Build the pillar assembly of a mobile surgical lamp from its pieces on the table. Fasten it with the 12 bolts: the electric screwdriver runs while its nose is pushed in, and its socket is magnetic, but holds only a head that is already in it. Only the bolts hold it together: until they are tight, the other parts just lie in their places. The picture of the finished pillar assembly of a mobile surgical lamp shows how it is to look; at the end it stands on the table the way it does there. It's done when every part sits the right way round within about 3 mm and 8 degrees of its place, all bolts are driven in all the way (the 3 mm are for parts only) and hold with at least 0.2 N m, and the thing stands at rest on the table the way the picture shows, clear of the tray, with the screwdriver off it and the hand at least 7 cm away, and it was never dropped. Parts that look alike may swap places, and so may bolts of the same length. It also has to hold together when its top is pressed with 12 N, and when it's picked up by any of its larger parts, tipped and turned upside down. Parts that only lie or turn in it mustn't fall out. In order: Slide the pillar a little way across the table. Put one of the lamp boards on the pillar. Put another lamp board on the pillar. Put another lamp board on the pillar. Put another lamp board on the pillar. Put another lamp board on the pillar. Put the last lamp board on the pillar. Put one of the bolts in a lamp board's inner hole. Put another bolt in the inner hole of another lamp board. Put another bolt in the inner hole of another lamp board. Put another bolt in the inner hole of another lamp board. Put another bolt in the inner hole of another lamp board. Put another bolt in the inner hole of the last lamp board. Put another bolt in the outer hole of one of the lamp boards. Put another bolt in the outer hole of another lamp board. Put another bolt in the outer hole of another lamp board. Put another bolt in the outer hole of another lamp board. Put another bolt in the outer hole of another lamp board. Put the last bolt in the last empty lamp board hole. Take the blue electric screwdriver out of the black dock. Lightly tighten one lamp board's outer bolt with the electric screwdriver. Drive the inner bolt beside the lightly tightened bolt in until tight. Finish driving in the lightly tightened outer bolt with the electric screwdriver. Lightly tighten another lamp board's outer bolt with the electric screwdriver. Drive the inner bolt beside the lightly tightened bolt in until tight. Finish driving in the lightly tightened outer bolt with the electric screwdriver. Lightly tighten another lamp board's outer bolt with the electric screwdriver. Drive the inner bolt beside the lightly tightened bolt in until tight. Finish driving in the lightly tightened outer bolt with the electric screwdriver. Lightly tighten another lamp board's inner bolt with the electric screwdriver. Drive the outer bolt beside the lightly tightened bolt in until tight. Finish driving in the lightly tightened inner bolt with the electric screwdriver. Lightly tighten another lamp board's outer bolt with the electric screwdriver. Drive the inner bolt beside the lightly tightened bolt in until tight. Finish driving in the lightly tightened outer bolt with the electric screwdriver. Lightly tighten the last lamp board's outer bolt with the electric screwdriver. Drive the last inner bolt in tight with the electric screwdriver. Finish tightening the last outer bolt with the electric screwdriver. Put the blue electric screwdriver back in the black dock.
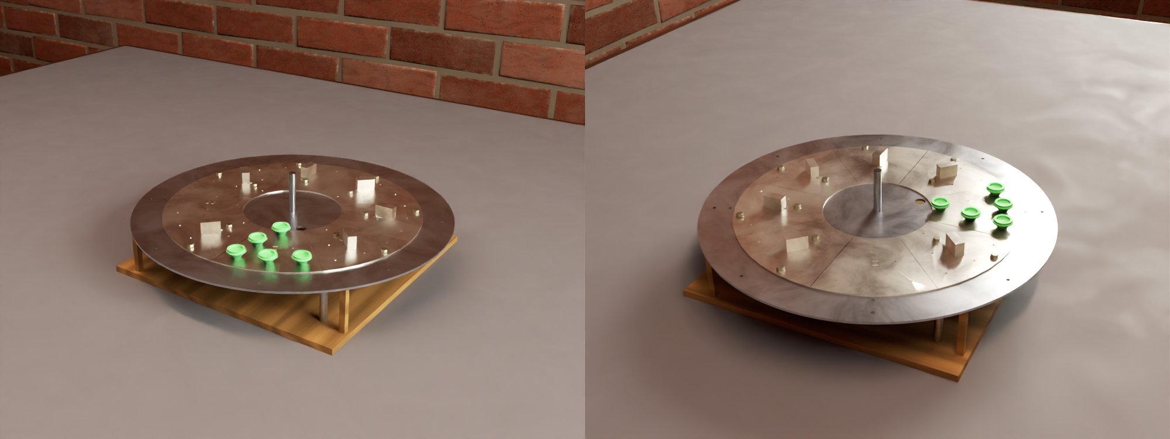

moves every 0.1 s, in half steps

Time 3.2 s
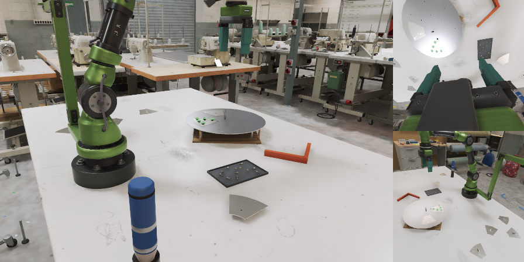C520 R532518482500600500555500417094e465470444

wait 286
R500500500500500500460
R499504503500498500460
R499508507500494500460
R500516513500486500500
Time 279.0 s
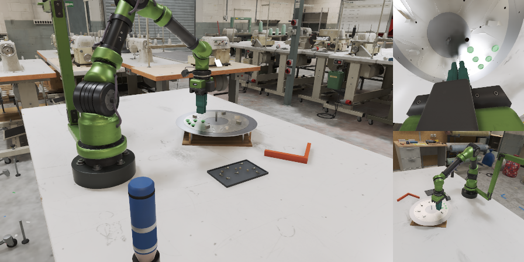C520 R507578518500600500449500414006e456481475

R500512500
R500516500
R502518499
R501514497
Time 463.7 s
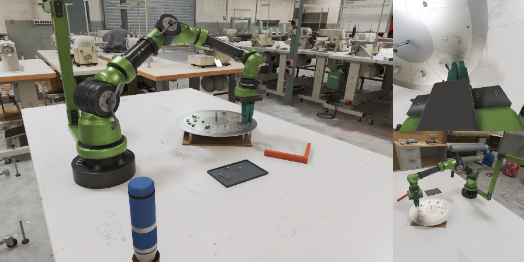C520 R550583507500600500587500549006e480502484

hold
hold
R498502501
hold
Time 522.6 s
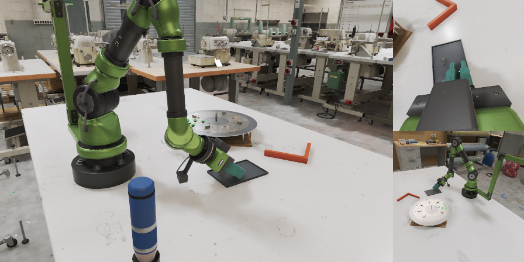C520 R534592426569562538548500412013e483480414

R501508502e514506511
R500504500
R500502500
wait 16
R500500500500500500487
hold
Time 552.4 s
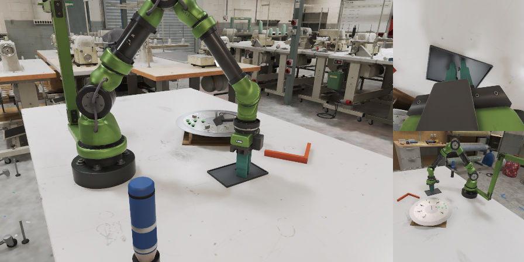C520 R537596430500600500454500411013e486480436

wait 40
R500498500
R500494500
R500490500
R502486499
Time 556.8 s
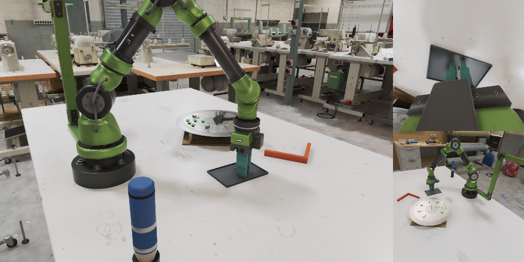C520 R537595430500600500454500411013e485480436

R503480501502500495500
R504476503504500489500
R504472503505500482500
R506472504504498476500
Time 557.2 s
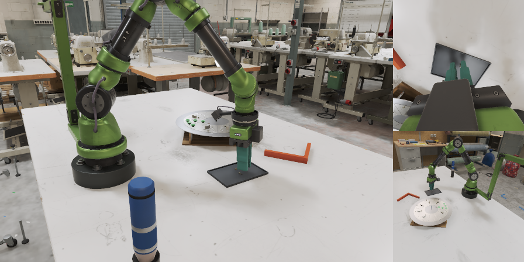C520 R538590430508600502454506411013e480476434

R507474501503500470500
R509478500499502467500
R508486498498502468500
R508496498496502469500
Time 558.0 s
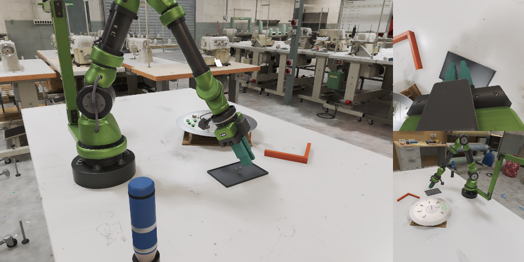C520 R541586430551586495458520412013e470471436

R501500502485504474500
R497496499484506477500
R495496498481510480500
R492496497479510484500
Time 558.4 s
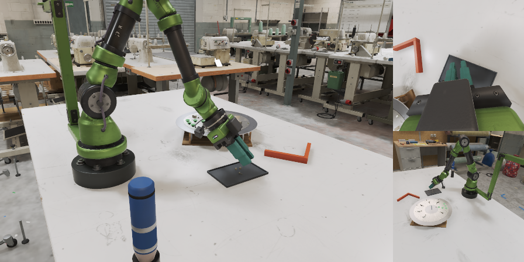C520 R541586430565574482457516411013e471473445

R489502496477510489500
R488506497479512493500
R487508500479512494500e505520551
R487506502482510495500
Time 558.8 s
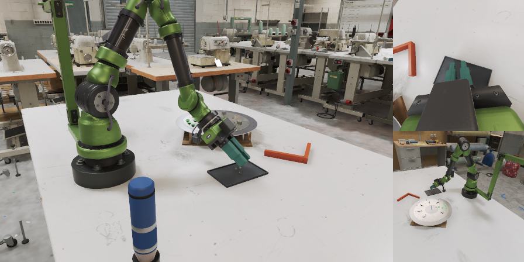C520 R538586429567565465450505413013e472477457

R490504503488506497500
R494504501492504497500
hold
hold
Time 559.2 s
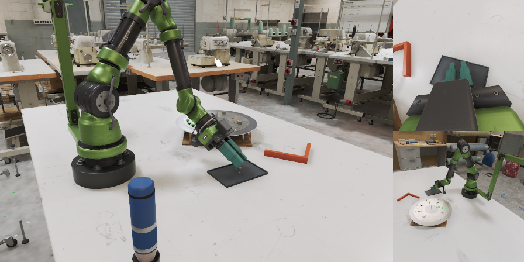C520 R537587430567561458447500415013e472479462

hold
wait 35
R500506500
R502512499
R502518499500502500500
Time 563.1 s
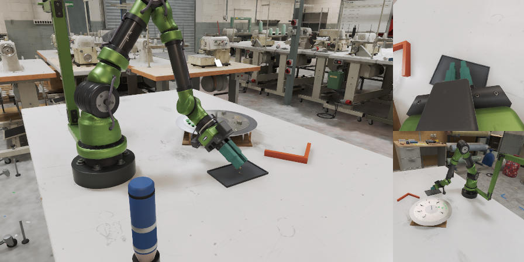C520 R537588430567561458447500415013e473480463

R500522500
R502520499
R502516499
R500510500
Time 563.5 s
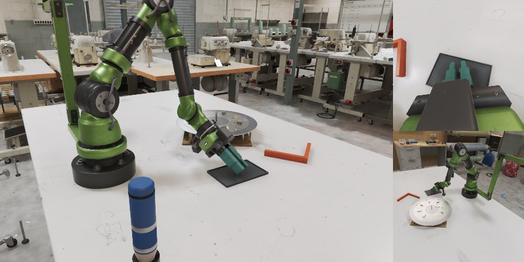C520 R537593430567561458447500415013e477484466

R500504500
hold
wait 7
R500502500
hold
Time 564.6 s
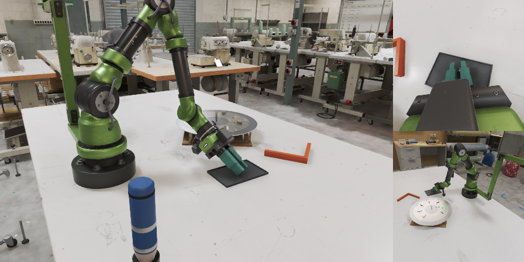C520 R537593430567561458447500415013e477484466

R500500500
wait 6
R500500500500500500487
hold
hold
hold
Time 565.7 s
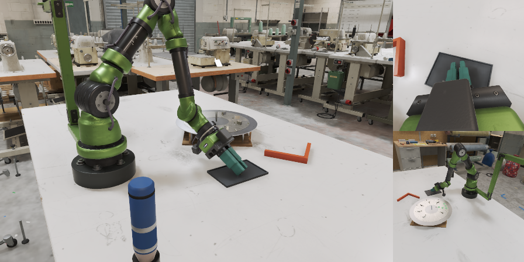C520 R537593430567561458447500415007e477484466

hold
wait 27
R500498500
R500492500
R500486500
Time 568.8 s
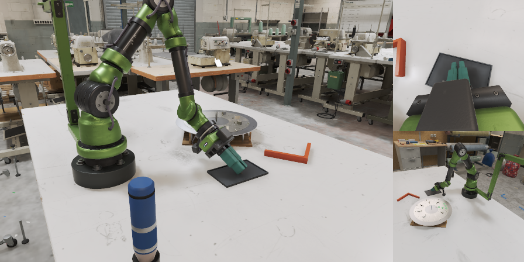C520 R537592429567561458447500415006e477484466

R500482500
R500478509503496501500
R503478519506494504500
R506480535512488505500
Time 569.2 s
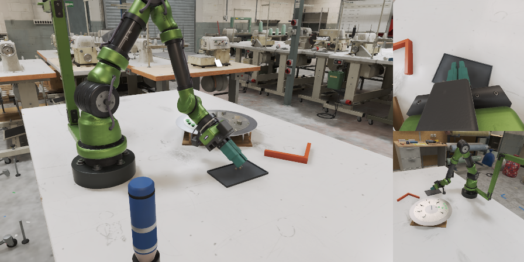C520 R537588432567564462449502414006e472479462

R504482549519482506500
R502482559520476510500
R500482564521474512500
R498482568520472513500
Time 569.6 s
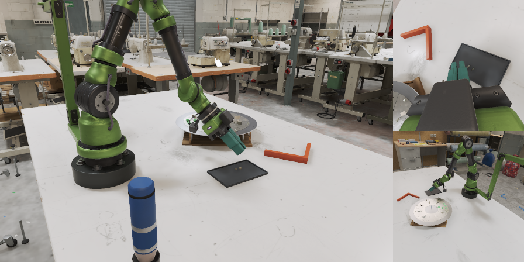C520 R538584446567573485465513407006e466473453

R495480567518472514500
R493482568515472517500
R490482570513470518500
R486480571512470521500
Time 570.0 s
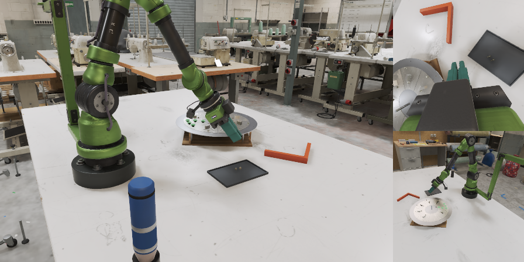C520 R536580461557582507484520403006e461469446

R484480572512472521500
R476478579511472522500
R467478583509472522500
R459474589507472523500
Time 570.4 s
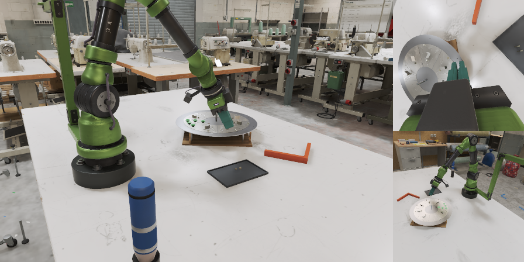C520 R530575478540589524501526403006e457468446

R452472588505474524500
R445478587499476525500
R439486585494478523500
R434494579486480522500
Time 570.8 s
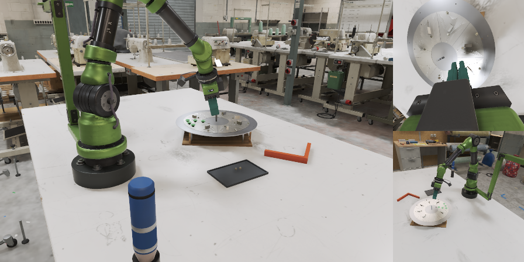C520 R518571497519595527513524404006e454469450

R431500576481482520500
R429512573477486518500
R431522569477488516500
R439526561477490511500
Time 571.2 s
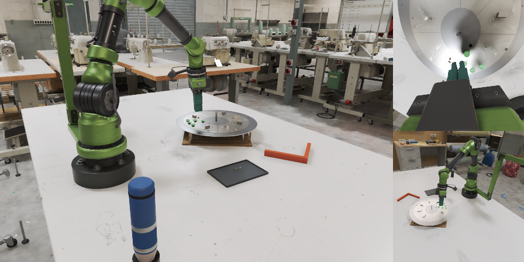C520 R503574513504599511521510403006e453473461

R445524551478492509500
R459520535485494505500
R473514522491496504500
R486508512
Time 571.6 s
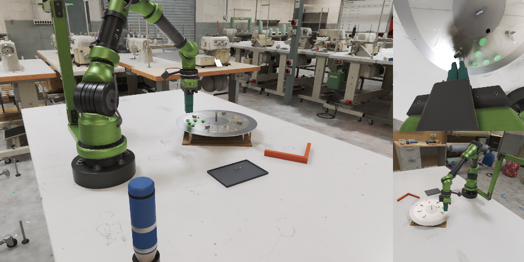C520 R495578520500600500525500403006e452477471

hold
R500500500500500500500
hold
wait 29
R500504500
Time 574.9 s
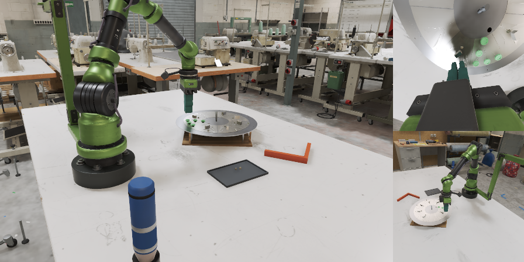C520 R495578520500600500525500403006e452478471

R500510500
R500516500
R501518502
R501514502
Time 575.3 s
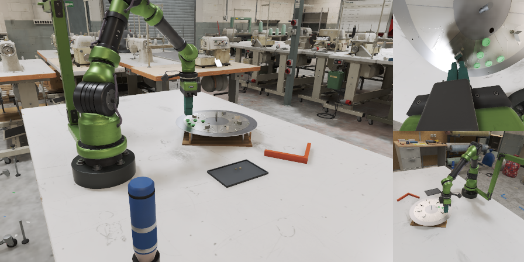C520 R495581520500600500525500403006e453479473

R500508500
hold
hold
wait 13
R500502500
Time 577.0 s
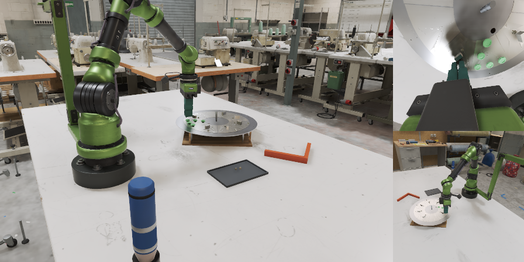C520 R495582520500600500525500403006e453479473

R500504500
R500504500
R498504501
hold
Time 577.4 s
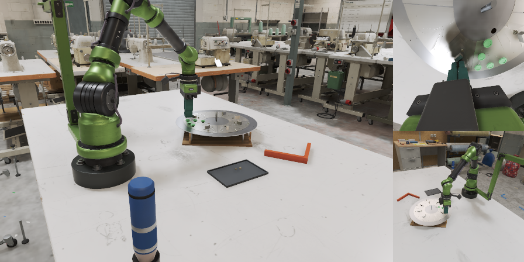C520 R495583520500600500525500403006e453479473

hold
R500502500
hold
R500502500
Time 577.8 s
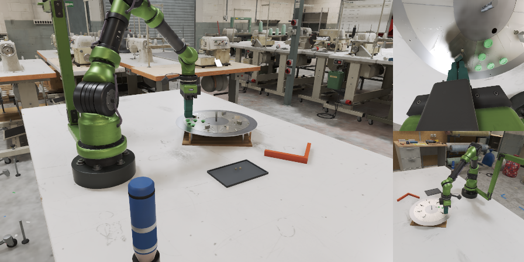C520 R495583520500600500525500403006e453479474

R500502500
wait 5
R500502500
R502502499
hold
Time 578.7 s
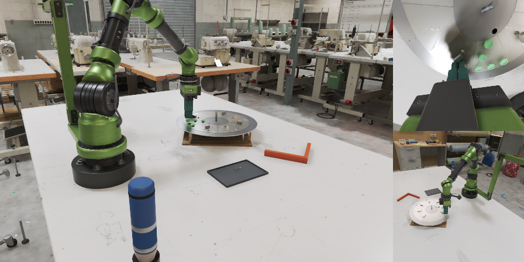C520 R495583520500600500525500403006e453480474

R502500499500500500515
R500500500500500500507
hold
R500500500
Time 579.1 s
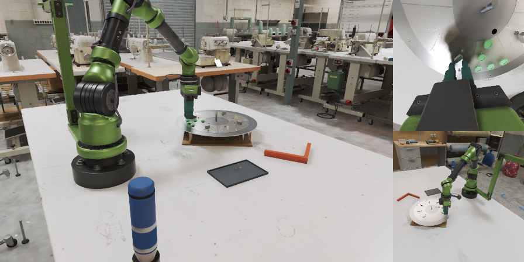C520 R495583520500600500525500403013e453480474

hold
hold
hold
hold
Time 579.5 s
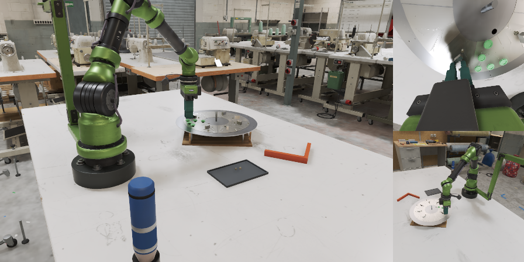C520 R495583520500600500525500403013e453480474

hold
hold
hold
hold
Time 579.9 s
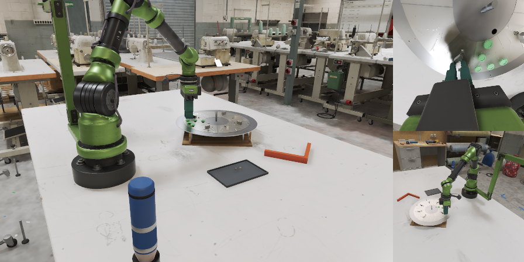C520 R495583520500600500525500403013e453480474

hold
hold
hold
hold
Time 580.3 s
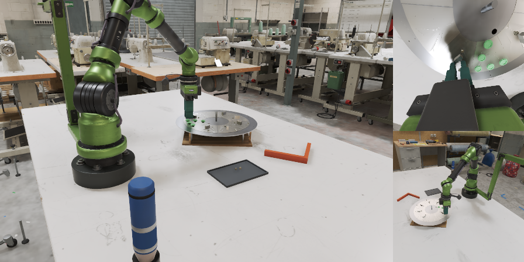C520 R495583520500600500525500403013e453480474

hold
hold
hold
hold
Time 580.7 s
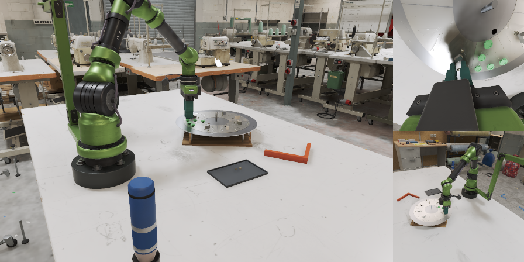C520 R495583520500600500525500403013e453480474

hold
hold
hold
hold
